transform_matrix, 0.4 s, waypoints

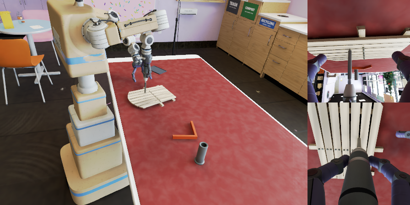R 362 -116 158, 1 -1 -100, 0 100 -1, 26, tips 0 -21 145, 0 21 146. L 395 -17 73, -3 -71 -70, 100 -5 0, 109, tips 0 63 146, 0 -62 146. Base. Camera -244 -1176 758, 45 70 -56, 86 -51 6
right matrix: -1.000 -0.002 0.014 0.362 -0.002 1.000 -0.008 -0.116 -0.014 -0.008 -1.000 0.158; gripper: 0.026; thumb: 0.000 -0.021 0.145; index: 0.000 0.021 0.146
left matrix: 0.036 0.999 -0.031 0.395 0.698 -0.047 -0.715 -0.017 -0.715 0.005 -0.699 0.073; gripper: 0.109; thumb: 0.000 0.063 0.146; index: 0.000 -0.062 0.146
base: 0.000 0.000 0.000

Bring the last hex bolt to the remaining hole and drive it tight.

right matrix: -1.000 -0.002 0.013 0.362 -0.002 1.000 -0.009 -0.116 -0.013 -0.009 -1.000 0.153; gripper: 0.011; thumb: 0.000 0.004 0.133; index: 0.000 -0.016 0.127
left matrix: 0.037 0.999 -0.030 0.395 0.698 -0.047 -0.715 -0.016 -0.715 0.005 -0.699 0.073; gripper: 0.110; thumb: 0.000 0.064 0.146; index: 0.000 -0.063 0.146
